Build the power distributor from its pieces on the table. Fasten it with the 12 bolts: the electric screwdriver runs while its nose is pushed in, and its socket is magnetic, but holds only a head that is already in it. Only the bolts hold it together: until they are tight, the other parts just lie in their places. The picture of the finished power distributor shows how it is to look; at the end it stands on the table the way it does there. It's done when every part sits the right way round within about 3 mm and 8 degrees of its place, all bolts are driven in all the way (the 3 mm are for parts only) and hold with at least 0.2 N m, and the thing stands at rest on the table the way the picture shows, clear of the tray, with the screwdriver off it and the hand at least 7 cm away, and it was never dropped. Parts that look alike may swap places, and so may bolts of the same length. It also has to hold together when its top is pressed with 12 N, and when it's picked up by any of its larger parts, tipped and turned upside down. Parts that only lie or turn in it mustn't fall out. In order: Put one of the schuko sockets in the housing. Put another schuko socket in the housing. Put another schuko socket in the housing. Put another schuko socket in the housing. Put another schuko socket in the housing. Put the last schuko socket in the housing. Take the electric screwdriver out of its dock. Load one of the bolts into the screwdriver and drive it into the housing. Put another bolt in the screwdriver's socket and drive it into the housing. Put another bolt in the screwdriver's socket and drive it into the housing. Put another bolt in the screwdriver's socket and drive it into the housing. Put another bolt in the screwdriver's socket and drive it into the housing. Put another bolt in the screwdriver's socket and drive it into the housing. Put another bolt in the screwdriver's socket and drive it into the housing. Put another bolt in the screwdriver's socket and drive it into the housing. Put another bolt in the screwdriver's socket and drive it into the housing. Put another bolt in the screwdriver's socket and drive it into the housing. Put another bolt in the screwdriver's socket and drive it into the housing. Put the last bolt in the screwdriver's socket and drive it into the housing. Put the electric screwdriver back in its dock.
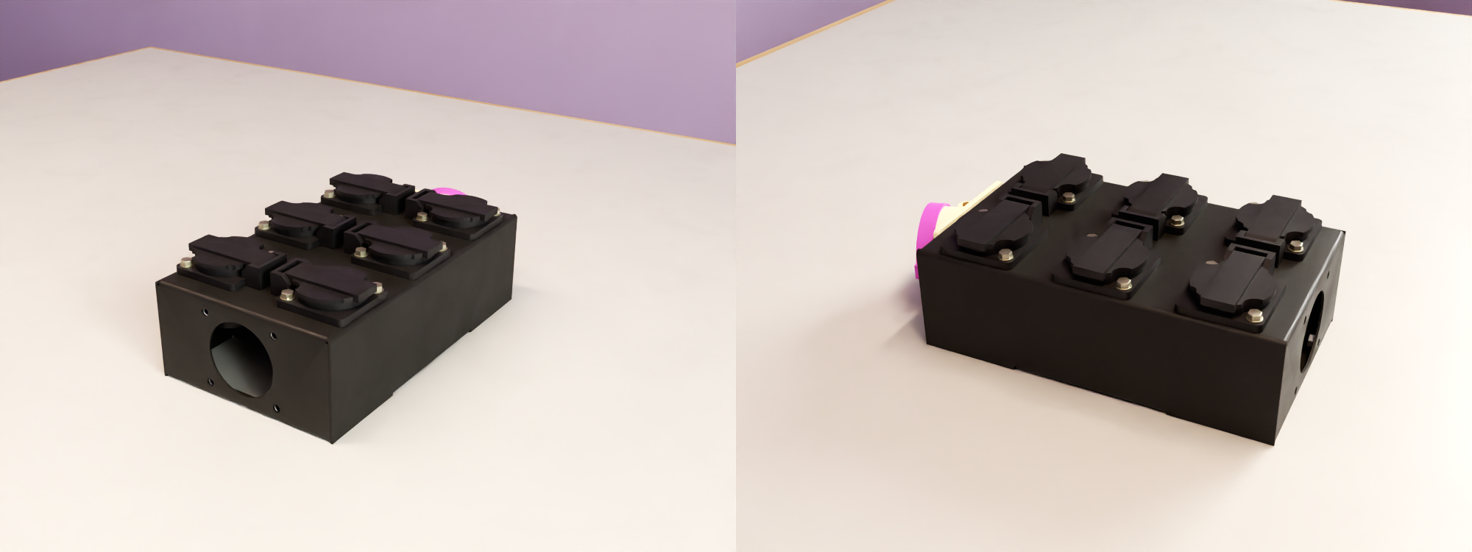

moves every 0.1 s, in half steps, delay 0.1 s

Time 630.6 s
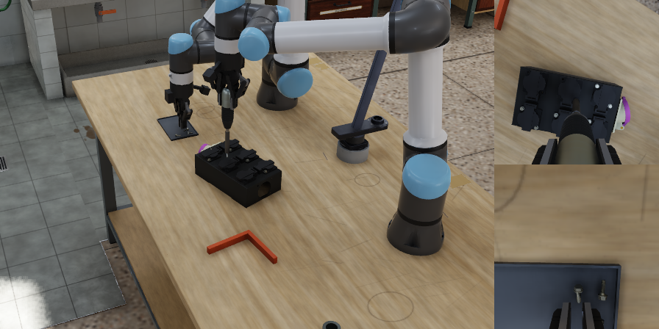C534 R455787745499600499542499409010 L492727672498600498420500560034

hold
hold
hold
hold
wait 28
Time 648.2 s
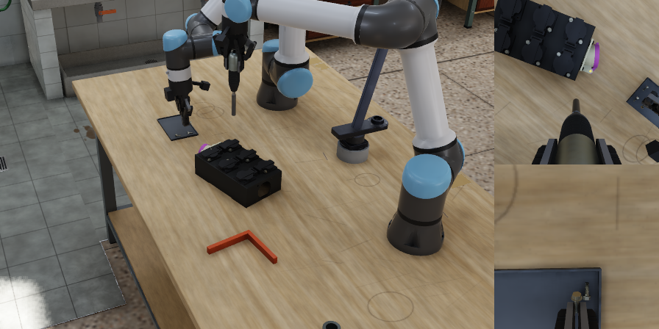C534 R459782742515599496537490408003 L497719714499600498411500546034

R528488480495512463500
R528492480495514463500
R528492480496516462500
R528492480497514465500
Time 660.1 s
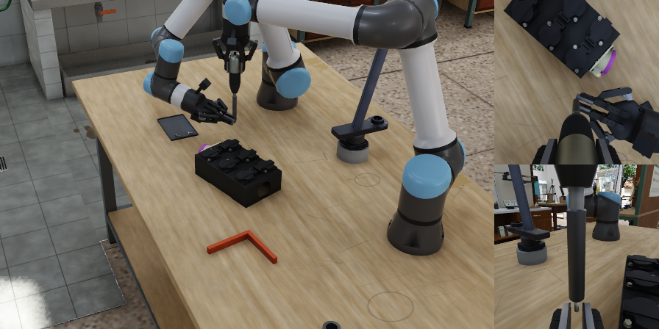C534 R495766717587520456455499411010 L497722716499600498401500512034

R484504506 L500492500
R473508511503500499500 L500486493500502500500
R466510516513500499500 L497484465500510500500
R462512518523500501500 L493490433500518500500
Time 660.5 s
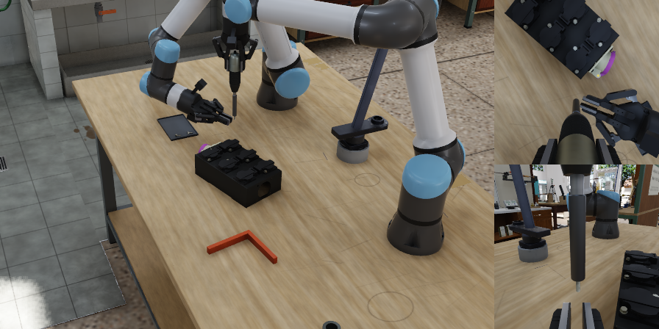C534 R490768719587521456455503411010 L497720713499600498401500515034

R467512517532502502500 L491498415500524500500
R477508514537504502500 L490506412500526500500
R481506511538506504500 L491508408498526499500
R482506510537506505500 L492508406498524499500
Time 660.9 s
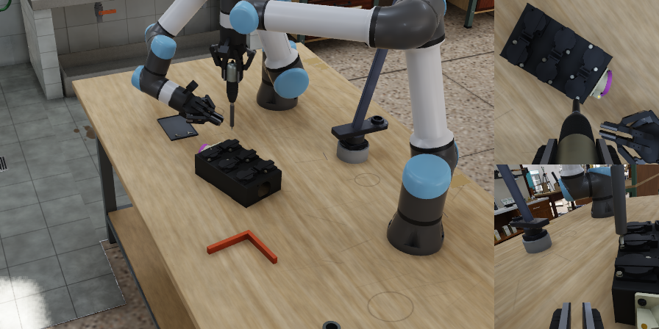C534 R483770722586534461452525416010 L495721693499600499406500534034

R483506508536508507500 L494506407500524500500
R483506508536510507500 L494504407500526500500
R483506511534510506500 L491504408497526501500
R482506510534512506500 L491506408497526501500
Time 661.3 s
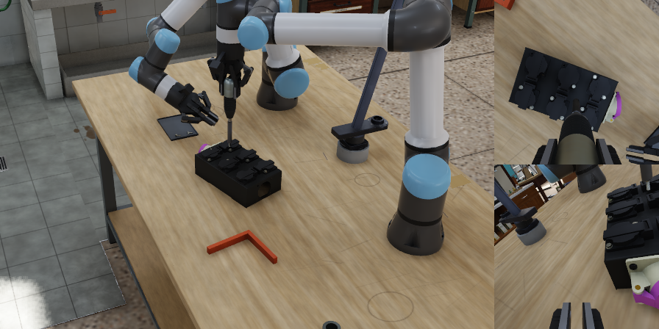C534 R480771724582547466445545429010 L493723673499600499414499551034

R483504508534514506500 L492510418497522501500
R483504508533516507500 L491514434500518500500
R482506510532516509500 L494518465
R482506510532518509500 L499514487
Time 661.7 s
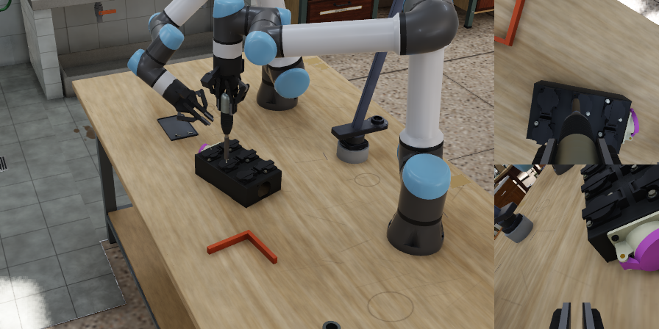C534 R476773726575558470435557449010 L492726659499600500421499562034

R483508508532520509500 L500506500497500501500
R483508508531520508500 L499500502
R483506508529520510500
R483506508529522510500
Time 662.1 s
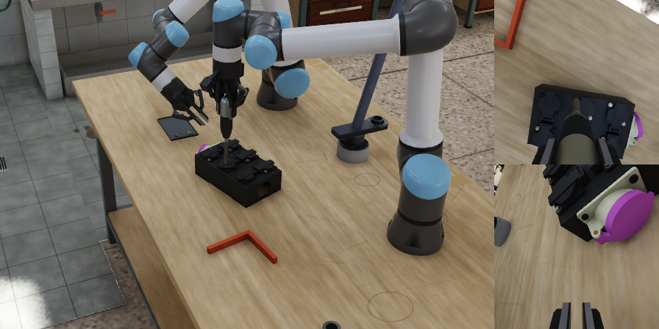C534 R472774728567569474426562474010 L492727659499600499421500562034

R481504507527524510500
R481504507526524512500
R483504508526526512500
R485504509524526511500
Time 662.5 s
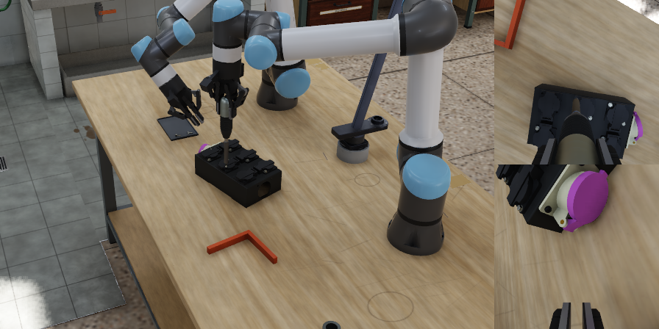C534 R468775730557579477419559502010 L492727659499600499421500562034

R483506511522526510500
R482504510521528511500
R482506510521530511500
R485506509520528513500
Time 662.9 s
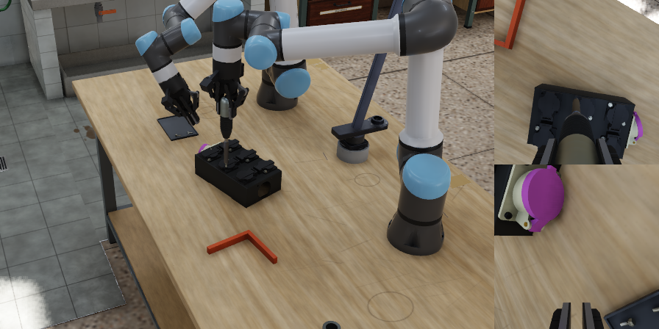C534 R464776732546586480419550529010 L492727659499600499421500562034

R485506509518530512500
R483504508517532514500
R484504506516530513500
R484504506516530513500
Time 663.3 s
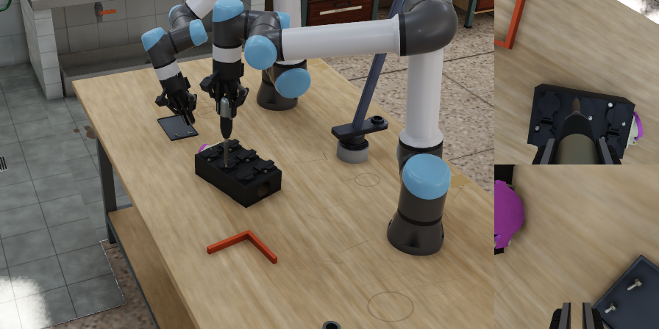C534 R460777734534592482424538553010 L492727659499600499421500562034

R483506508515532514500
R483508508513534513500
R483508508511534512500
R483508508510534514500
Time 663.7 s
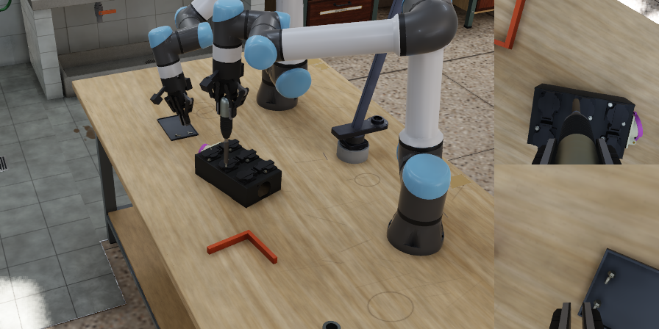C534 R456779735522596484437526574010 L492727659499600499421500562034

R483510508509534515500
R486514507507532514500
R487522506505528510500
R491530503503522509500
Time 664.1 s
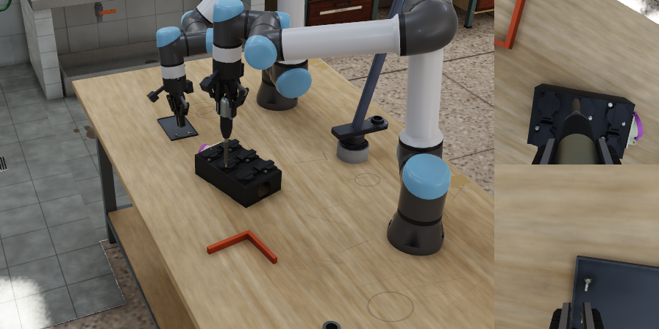C534 R453782737509599486455516588010 L492727659499600499421500562034

R494530501501514506500
R498522499501504503500
R500512500
hold
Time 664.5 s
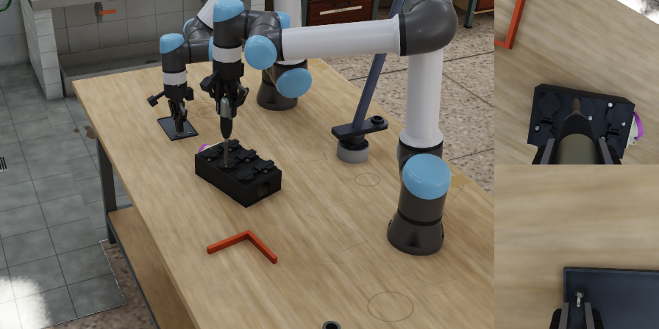C534 R452787737506599487460515591010 L492727659499600499421500562034

hold
hold
hold
hold
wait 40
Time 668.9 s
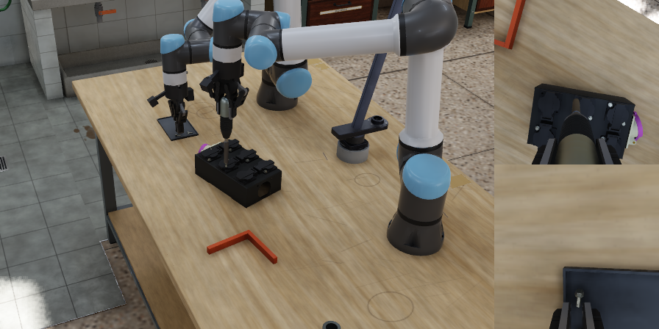C534 R452787737505599487460514590010 L492727659499600499421500562034

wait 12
L502502501
L502506504
L499508504
L499510502
L500510500
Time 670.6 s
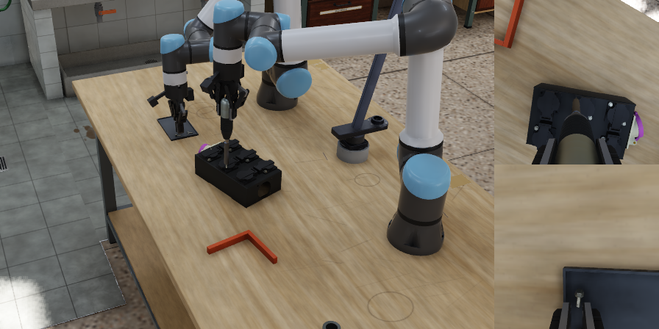C534 R452787737505599487460514590010 L492729659499600499421500562034

L502510501
L502508501
L500506500
L500504500
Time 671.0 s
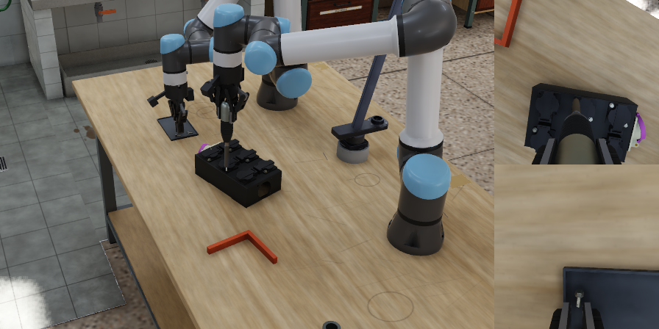C534 R452787737505599487460514590010 L492731660499600499421500562034

L500504500
hold
L500500500
hold
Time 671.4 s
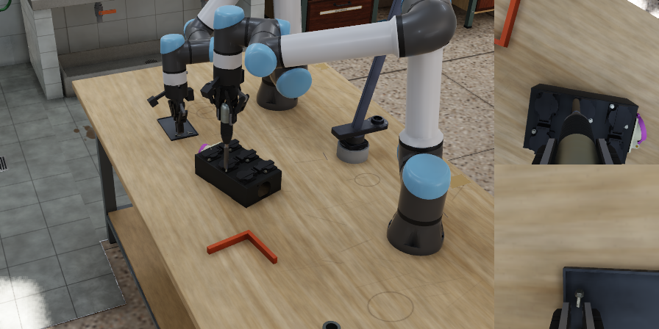C534 R452787737505599487460514590010 L492732660498600499421500562034

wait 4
L500500500
L500506500
L500510500
L500512500
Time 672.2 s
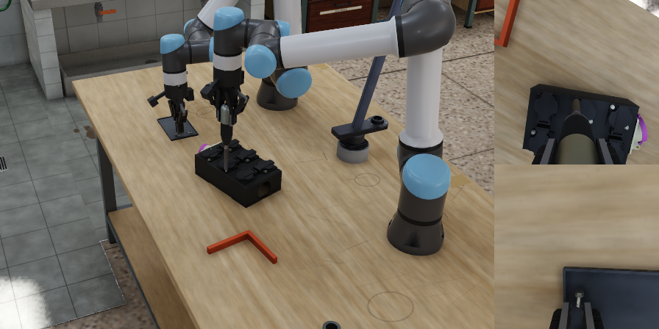C534 R452787737505599487460514590010 L492733660498600499421500562034

L500512500
L502510501
L502508501
L501508498
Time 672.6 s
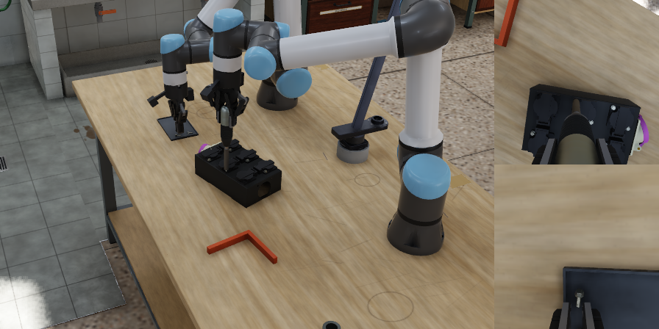C534 R452787737505599487460514590010 L492734660499600498421500562034

L501510498
hold
L500510500
hold
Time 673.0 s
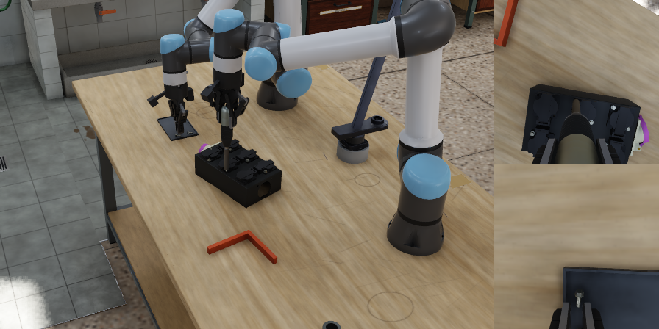C534 R452787737505599487460514590010 L492734660498600499421500562034

L500510500
hold
L500512500
hold
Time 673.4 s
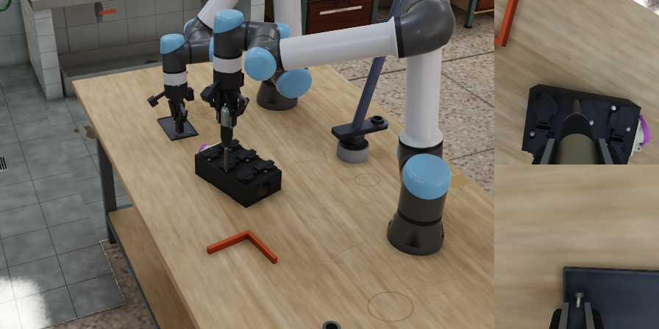C534 R452787737505599487460514590010 L492735660499600499421500562034

hold
hold
hold
hold
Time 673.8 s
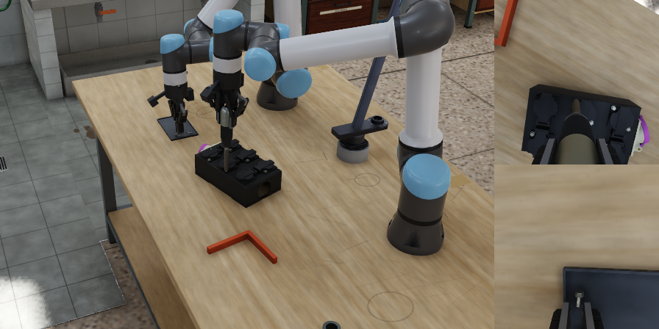C534 R452787737505599487460514590010 L492735660499600499421500562034

hold
hold
hold
L500510500
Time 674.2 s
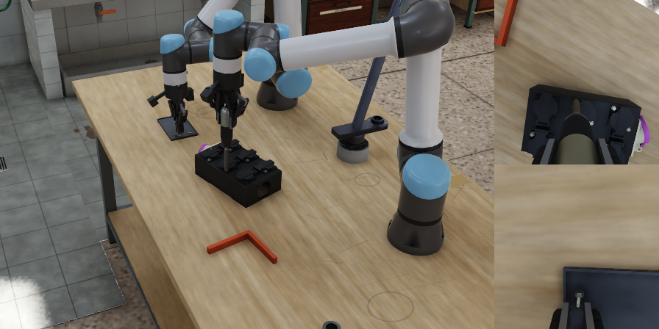C534 R452787737505599487460514590010 L492735660499600499421500562034

hold
L502510501
hold
L500510500
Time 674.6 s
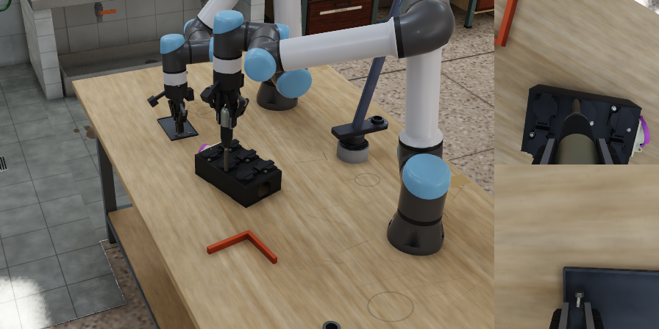C534 R452787737505599487460514590010 L492735660498600498421500562034

L500510500
hold
hold
L500512500
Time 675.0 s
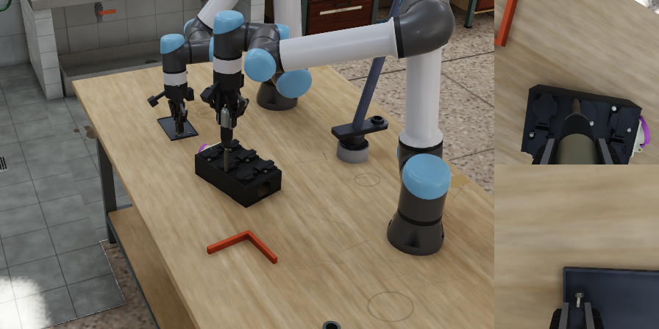C534 R452787737505599487460514590010 L492735660499600498421500562034

hold
hold
hold
hold
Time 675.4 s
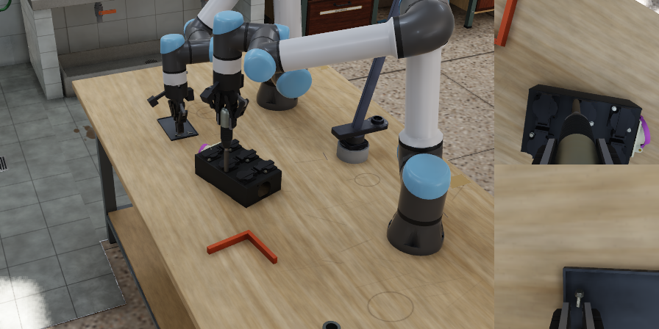C534 R452787737505599487460514590010 L492736660499600498421500562034

hold
hold
hold
hold
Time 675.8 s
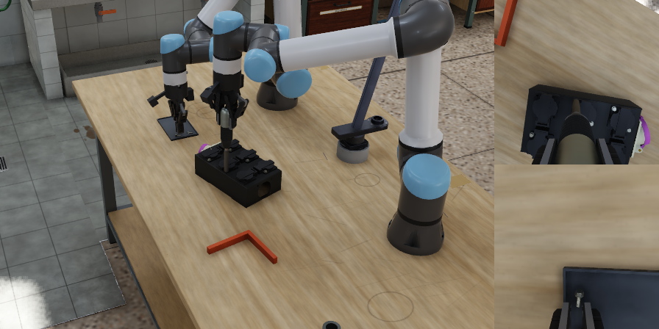C534 R452787737505599487460514590010 L492736660499600498421500562034

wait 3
L502506501
L502502501
L500490500
L500472500
L502458511
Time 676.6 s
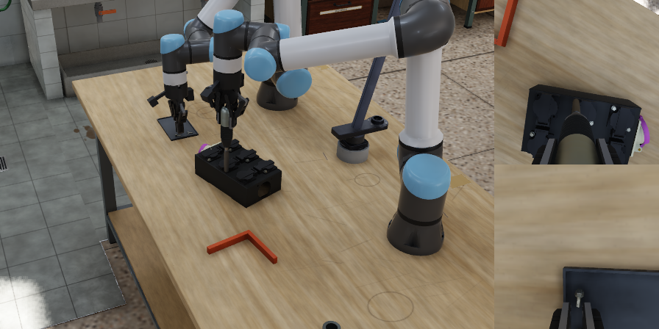C534 R452787737505599487460514590010 L492734660499600499421500562034

L504450538500496500500
L505460565500492500500
L506472585500492500500
L509480596500492500500
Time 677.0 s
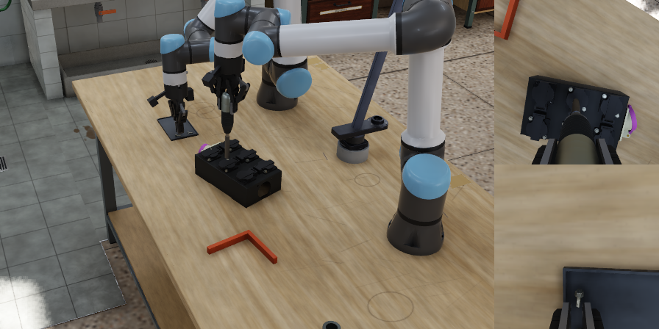C534 R452787737505599487460514590010 L493725670499600498419500559034

L509486596501490498500
L509484599503490499500
L509484599502490501500
L508484598500490500500
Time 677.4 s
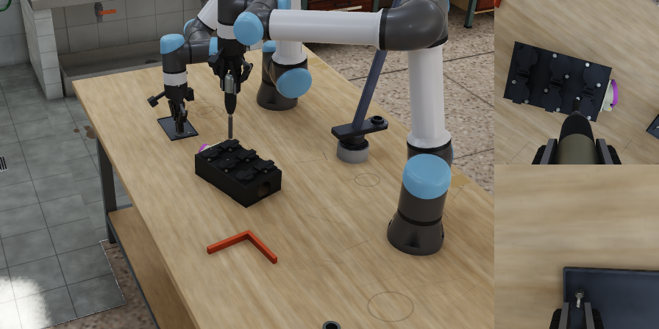C534 R452787737505599487460514590010 L495722691499600498415500553034

L509486596500490500500
L508486586502492501500
L506490561502494501500
L500494536
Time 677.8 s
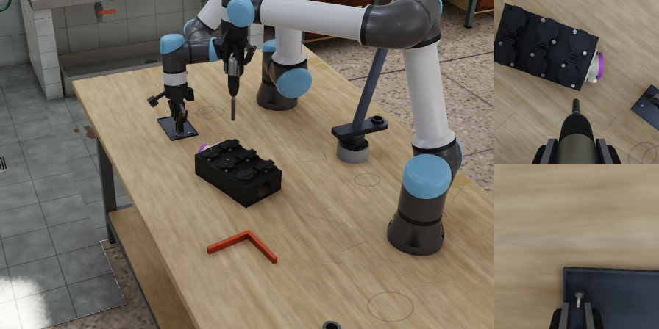C534 R452787737505599487460514590010 L497719711499600498412500547034

L499496516
L501498503
L501498498
hold
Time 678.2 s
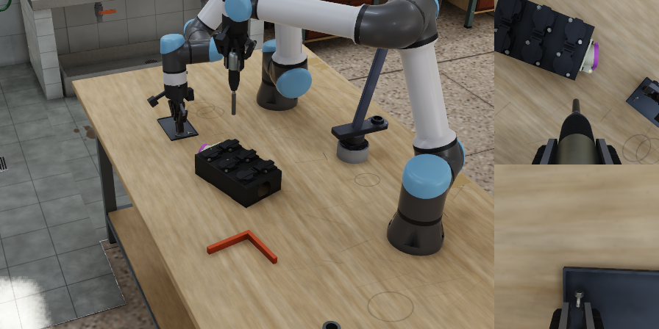C534 R452787737505599487460514590010 L497719714499600498411500546034

hold
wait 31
R500502500500502500500
R502504504500508500500
R504506505500508500500
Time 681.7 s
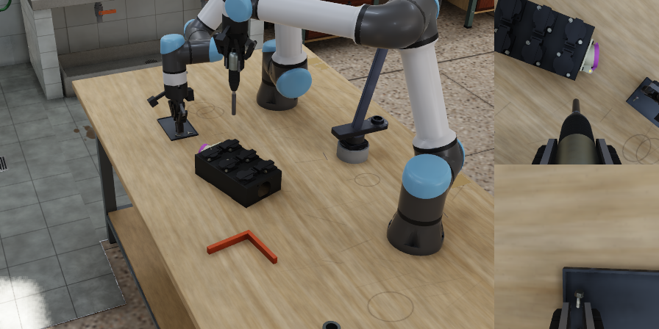C534 R453787738505599486462514591010 L497719714499600498411500546034

R503508502
R500510500
R498510499
R500508500
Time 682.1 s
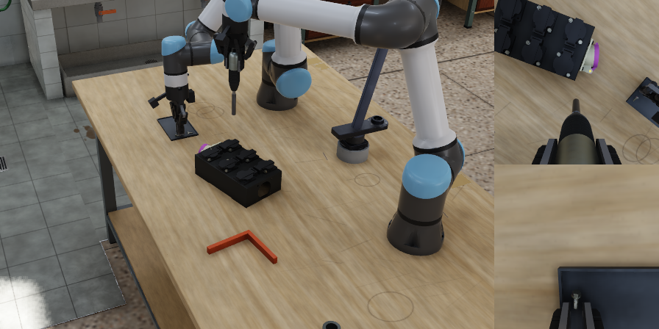C534 R453789738505599486464515592010 L497719714499600498411500546034

R500506500
R499506502
R500506500
R500500500
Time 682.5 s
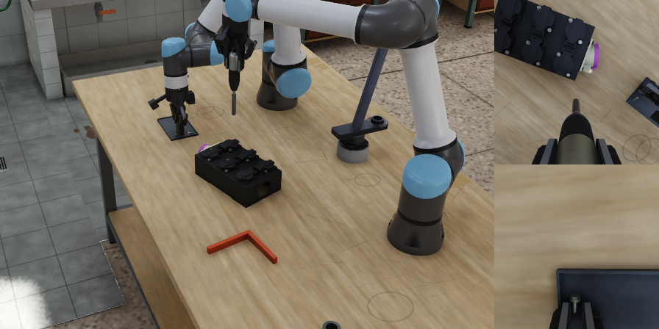C534 R453790738505599486464515592010 L497719714499600498411500546034

hold
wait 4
R500502500500500500497
hold
R500504500
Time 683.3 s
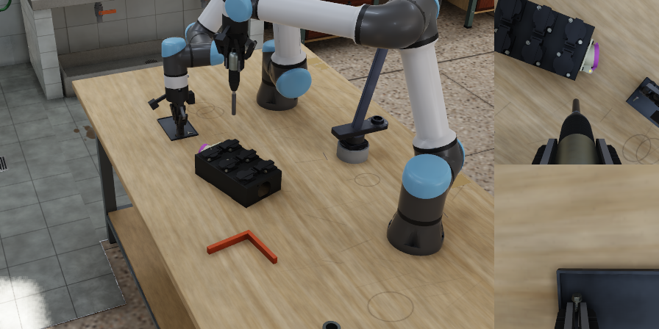C534 R453790738505599486464515592003 L497719714499600498411500546034

hold
hold
hold
hold
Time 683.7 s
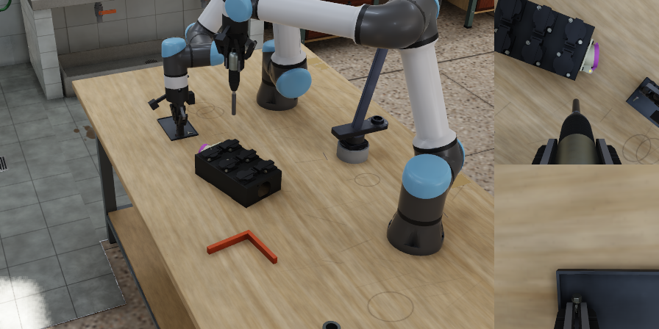C534 R453790738505599486464515592003 L497719714499600498411500546034

hold
hold
hold
hold
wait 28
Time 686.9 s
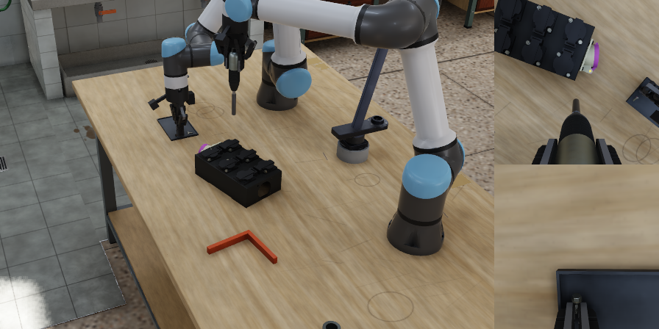C534 R453790738505599486464515592003 L497719714499600498411500546034

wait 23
R500500500
R502486501
R502472501500498500500
R507464497499486494500
R513470494496472488500
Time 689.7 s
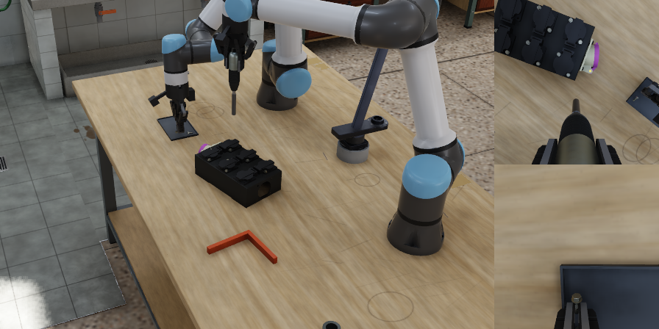C534 R454786738507599486460515590003 L497719714499600498411500546034

R515478491493466486500
R515488491492466487500
R514492493492466487500
R517492492490464486500
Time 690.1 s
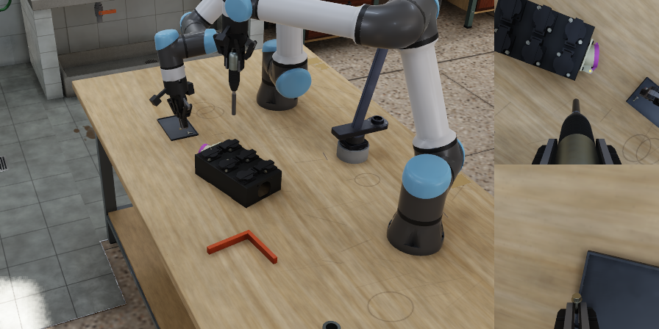C534 R457782736520597484440525576003 L497719714499600498411500546034

R514494493489466488500
R516494494487466487500
R517494492485468486500
R515494491484468487500
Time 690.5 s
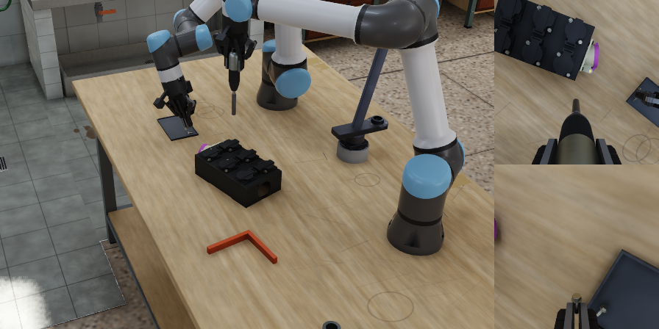C534 R461781734533593482425537555003 L497719714499600498411500546034

R515494491484468487500
R514494493484470487500
R515494491482470488500
R515494491479470489500
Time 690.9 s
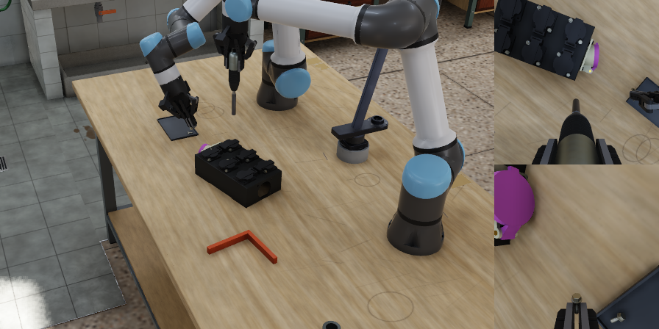C534 R464779732545587480419549531003 L497719714499600498411500546034

R517494492479470489500
R515492491479472489500
R517492492476474489500
R517494492476474489500
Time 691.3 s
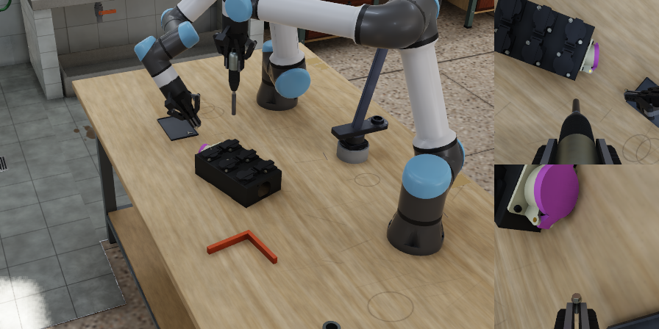C534 R468778730556580477419558504003 L497719714499600498411500546034

R517494492474474488500
R517492492473474490500
R515492491472476491500
R517494489471478490500
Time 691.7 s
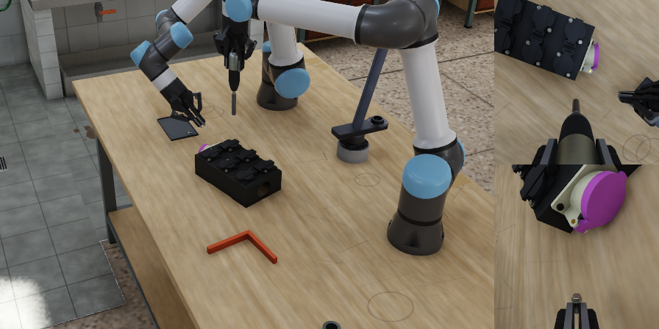C534 R471776728566570474425562476003 L497719714499600498411500546034

R518496490471480490500
R517496492471480490500
R517494492469480492500
R517494492468482491500
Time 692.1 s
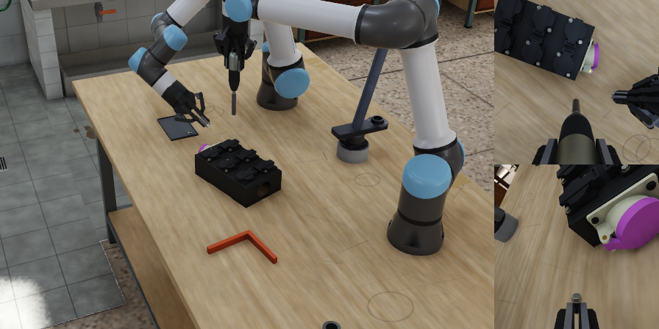C534 R475775726575560470434558451003 L497719714499600498411500546034

R517494492467484493500
R515492491467486493500
R517492492467486493500
R517492492466486494500
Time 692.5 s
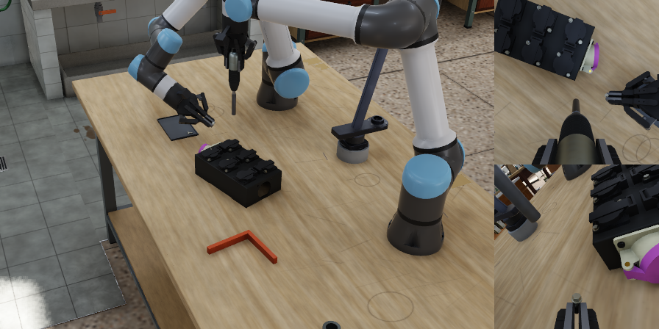C534 R479774725581548466444546431003 L497719714499600498411500546034

R518492490466488494500
R519492489464490493500
R519492489463492495500
R521492490463494495500
